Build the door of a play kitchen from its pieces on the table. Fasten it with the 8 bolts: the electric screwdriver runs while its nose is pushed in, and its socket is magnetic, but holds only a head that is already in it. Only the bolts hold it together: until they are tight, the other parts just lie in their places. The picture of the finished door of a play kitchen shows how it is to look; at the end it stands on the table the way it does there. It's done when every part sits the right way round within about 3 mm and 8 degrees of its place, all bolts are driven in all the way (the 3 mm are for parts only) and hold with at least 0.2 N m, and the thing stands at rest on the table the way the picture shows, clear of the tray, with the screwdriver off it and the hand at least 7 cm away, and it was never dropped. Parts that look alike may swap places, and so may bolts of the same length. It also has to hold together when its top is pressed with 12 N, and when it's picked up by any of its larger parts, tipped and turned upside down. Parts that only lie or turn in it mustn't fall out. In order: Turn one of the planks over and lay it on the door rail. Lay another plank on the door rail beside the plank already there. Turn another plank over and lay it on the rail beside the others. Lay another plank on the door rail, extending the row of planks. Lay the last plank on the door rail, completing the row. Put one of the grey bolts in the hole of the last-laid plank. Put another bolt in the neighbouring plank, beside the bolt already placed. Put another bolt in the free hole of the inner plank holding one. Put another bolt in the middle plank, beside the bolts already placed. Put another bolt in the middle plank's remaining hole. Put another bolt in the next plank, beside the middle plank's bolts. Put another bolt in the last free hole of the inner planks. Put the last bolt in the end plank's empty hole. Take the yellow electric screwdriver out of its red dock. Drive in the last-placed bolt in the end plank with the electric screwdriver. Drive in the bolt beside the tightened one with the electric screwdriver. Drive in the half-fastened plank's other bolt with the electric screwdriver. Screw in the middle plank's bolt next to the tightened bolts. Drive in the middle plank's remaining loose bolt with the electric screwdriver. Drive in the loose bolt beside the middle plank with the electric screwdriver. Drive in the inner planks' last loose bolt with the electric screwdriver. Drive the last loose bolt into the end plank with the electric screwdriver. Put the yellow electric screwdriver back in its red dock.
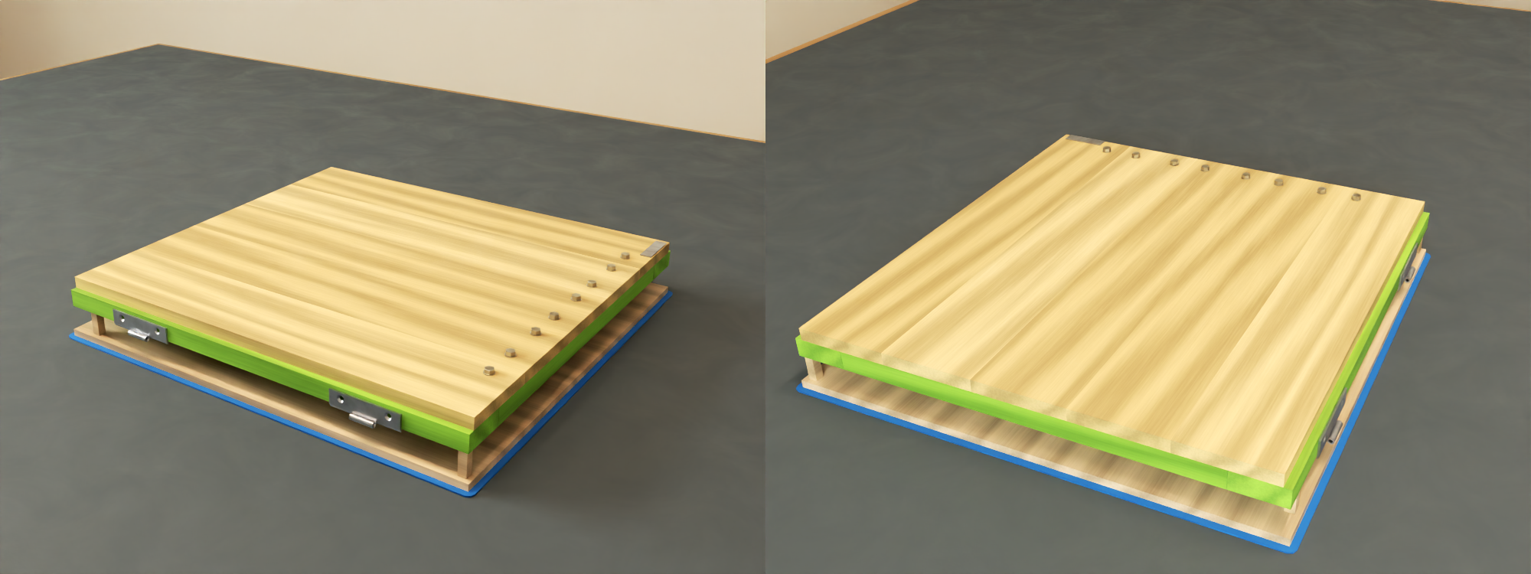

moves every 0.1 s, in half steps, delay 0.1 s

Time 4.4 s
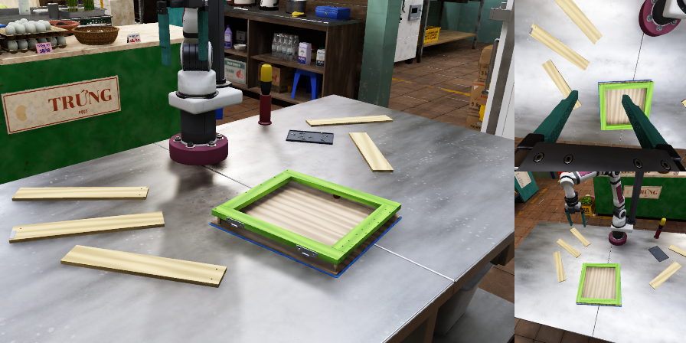C523 R465552512500600500572500569080

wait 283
R496504501500502500496
R485514501500510500500
R469526503500520500500
R449542506500532500500
R431552511500542500500
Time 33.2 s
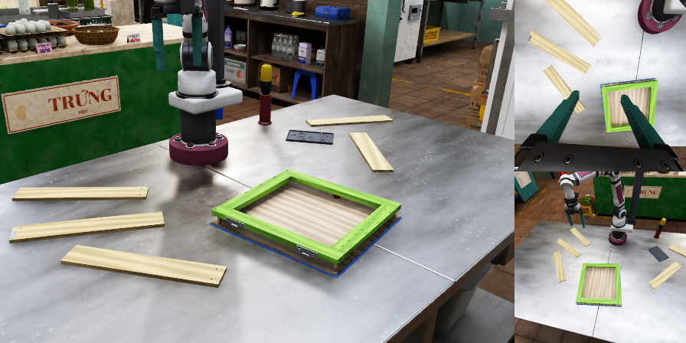C523 R458558513501600500581499559076

R421554512500548500500
R415554512501552502500
R412556516501556502500
R411558518499556503500
R411558518499556503500
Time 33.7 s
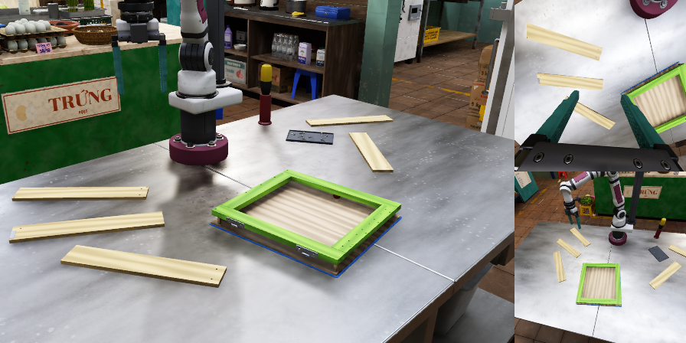C523 R437573517502600500599498516076

R412558516501556502500
R409560514501558504500
R409558513501558504500
R409556513501556502500
R409556514499556503500
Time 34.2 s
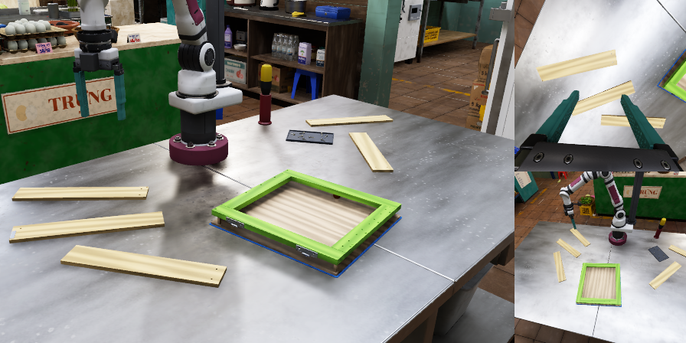C523 R413588521502600500594498466076

R409558514500556504500
R411560514501556504500
R413562513501554502500
R414562515499554503500
R416562514500554504500
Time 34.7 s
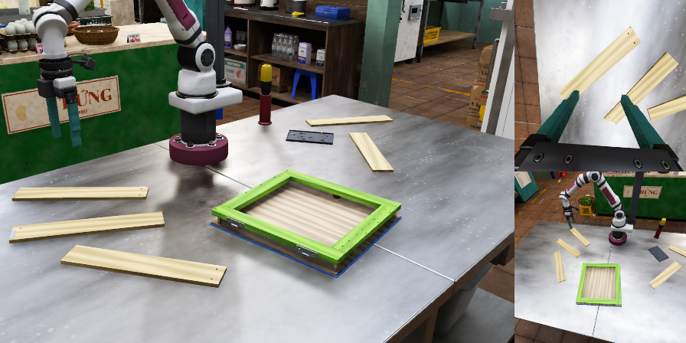C523 R391604525502600500567499425076

R418564514500554504500
R418566514499552503500
R419568513499550503500
R422572510501548502500
R430576507501544502500
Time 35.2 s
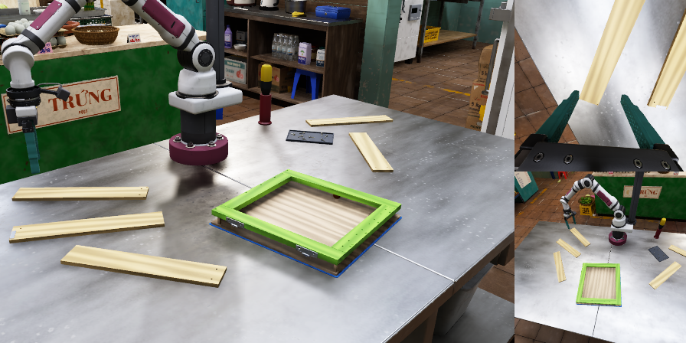C523 R370621528502600500526499404076

R443574506500536504500
R459566505500524504500
R477550502499514503500
R489534500
R495516498499502503500
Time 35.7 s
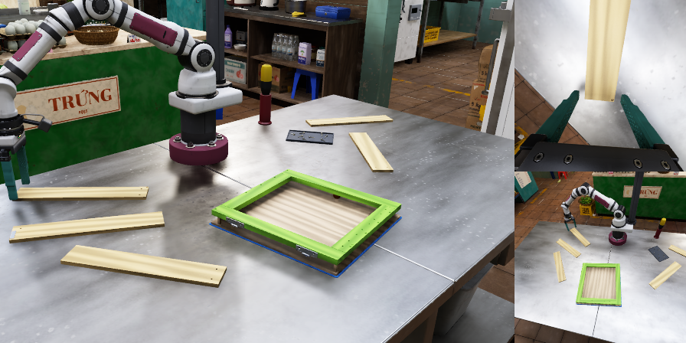C523 R361636529501600500506499400076

R497504499
hold
hold
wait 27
R501502502
R503506501500500500460
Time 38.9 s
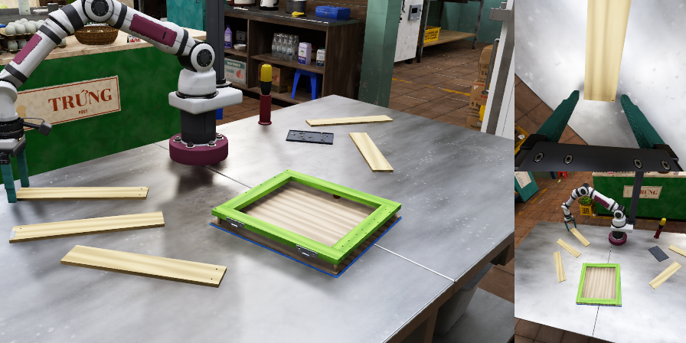C523 R361637529500600499506499400076

R503506501500500500460
R501504502500500500460
R500500500500500500460
R500500500500500500490
R500500500500500500490
R500500500500500500490
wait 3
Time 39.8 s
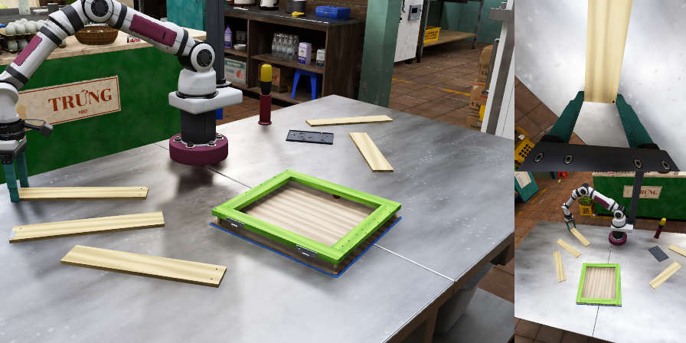C523 R361638530500600499506499400057

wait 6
R500492500
R499476498500500504500
R503452497500500511500
R506426493499498520500
R510408492500498528500
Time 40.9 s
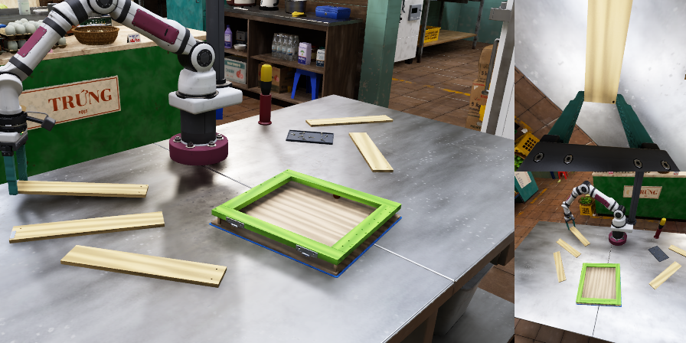C523 R361628529491600498507499400057

R512398493499498532500
R519394493498498535500
R524394491499498537500
R530398489499498537500
R533404490499498537500
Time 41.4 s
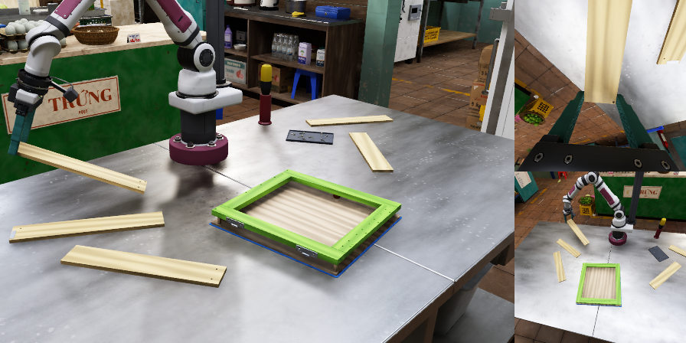C523 R367601527459591495509499400057

R534408489497498537500
R536410489497498537500
R539414490497498537500
R540420494497498537500
R543426495497498537500
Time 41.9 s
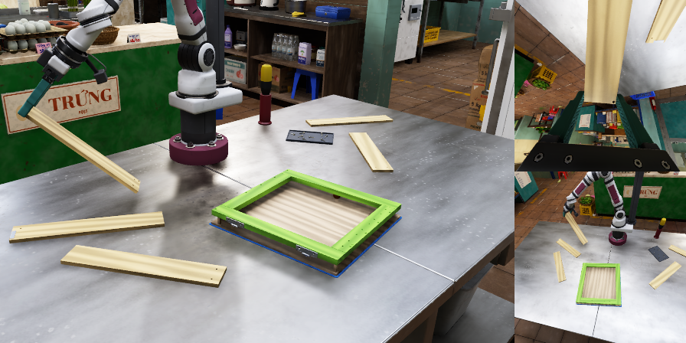C523 R376579525431572491512499401057

R545436496497498537500
R548442497495498538500
R550448496496498540500
R550452496496498540500
R552458496495498538500
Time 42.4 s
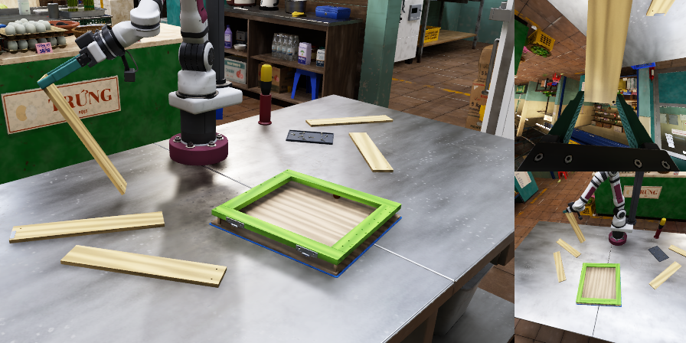C523 R389564524411544487514500401057

R554464495495498538500
R555472494493498539500
R556482496493498539500
R557492498493498539500
R556502501495500538500
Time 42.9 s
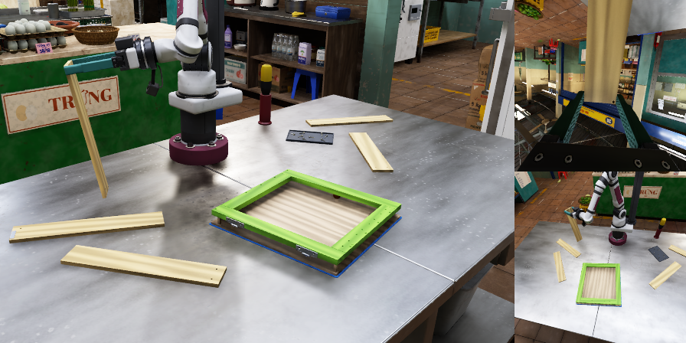C523 R404558523402510483517500401057

R552510502496500536500
R543518501496500529500
R530524500497500520500
R515522501498500511500
R506512500
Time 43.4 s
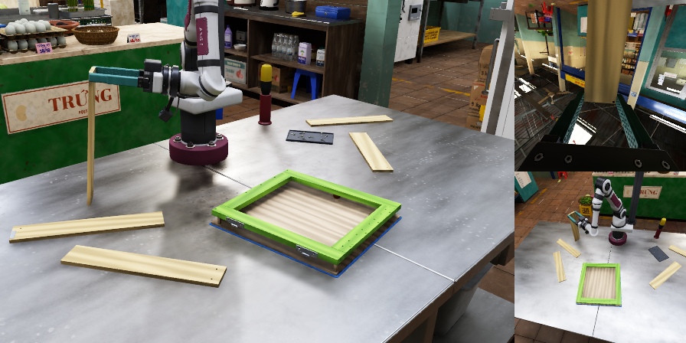C523 R413562524402487483517500401057

hold
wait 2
R500500500500500500508
R500504500500500496500
R500510500502500489500
R501510502504500477500
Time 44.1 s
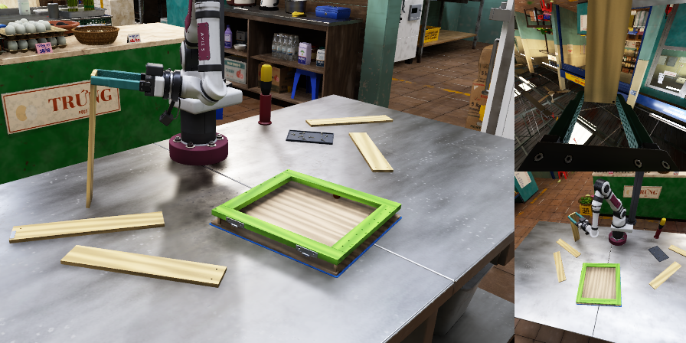C523 R414563524402489483517500401057

R503508501506500464500
R504506500509500454500
R507504502510500452500
R507504502509500450500
R507502502507500450500
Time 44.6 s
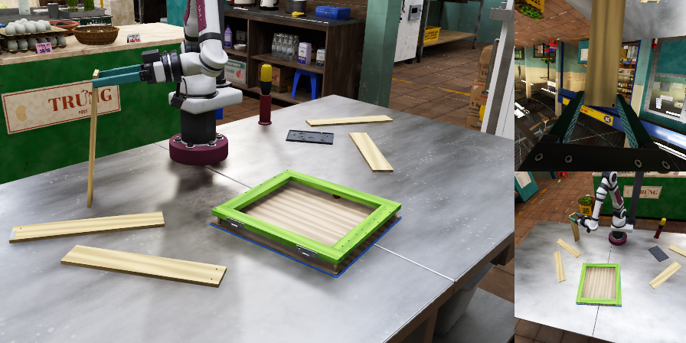C523 R415565524404525484517501401057

R507504502507500450500
R509504501509500450500
R513504501508500448500
R513504501507498449500
R514506503507500450500
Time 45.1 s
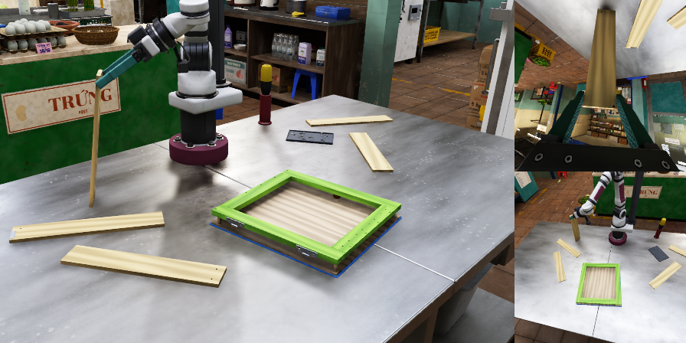C523 R417566524426566487517500401057

R516506503507500450500
R518506504507500450500
R521508505507500450500
R525510504507500450500
R529512504509500450500
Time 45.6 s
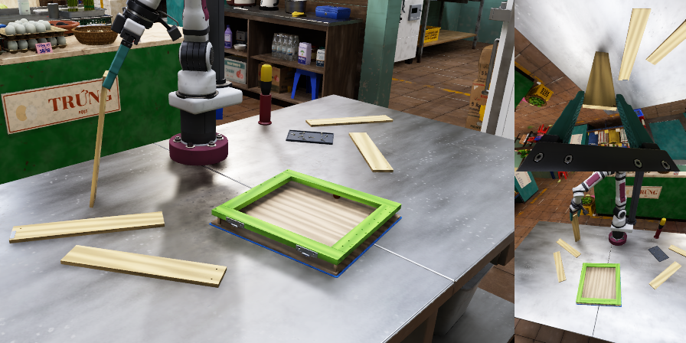C523 R422567525462592493517500402057

R534516506508498448500
R537520508508500448500
R546524509508500448500
R555530510509500450500
R566540512510500452500
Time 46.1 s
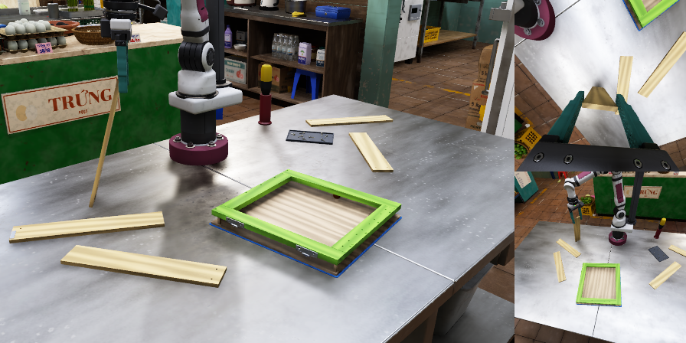C523 R432571526506600500518499402057

R578550516509500454500
R585558516506500466500
R585566516504500482500
R580572515502500493508
R575578517
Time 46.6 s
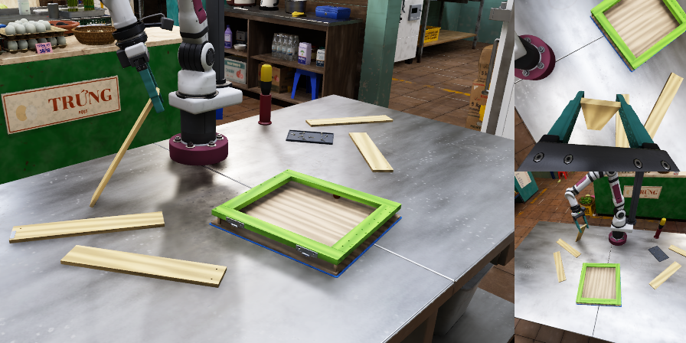C523 R452585529534594505517499402057

R566586516
R557590515
R550586514
R541578513
R529560509
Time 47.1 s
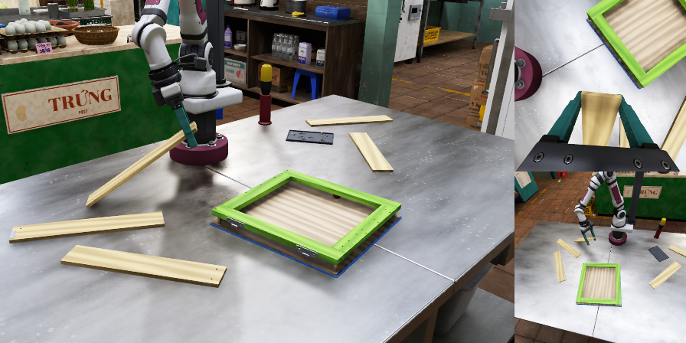C523 R467606532534594505517499401057

R520540508
R511522507
hold
hold
R501500502
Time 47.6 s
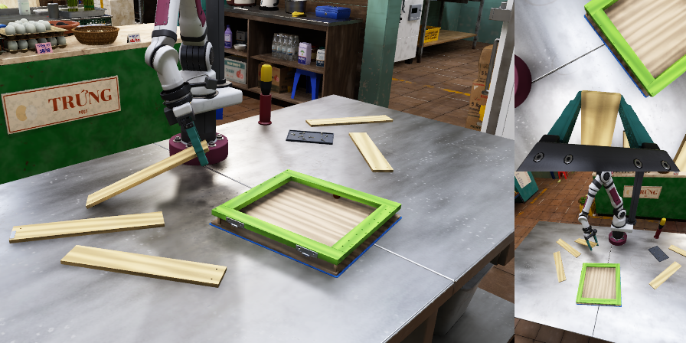C523 R471614533534594505517499402057

hold
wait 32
R500500500502500499490
hold
hold
R503494501498496501500
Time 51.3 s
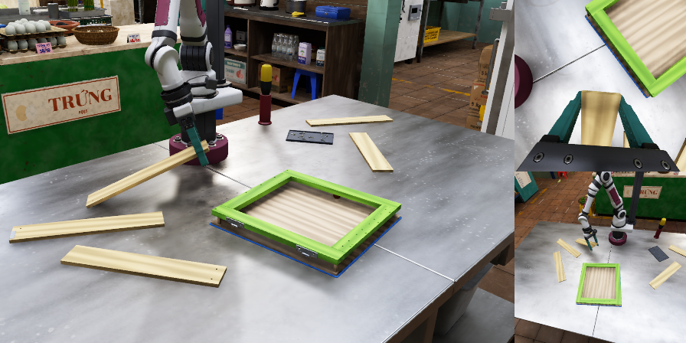C523 R471614533534594506517500402057

R508488504499486503500
R517488505498472507500
R524496508497458510500
R527504509495448510500
R527512509493444511500
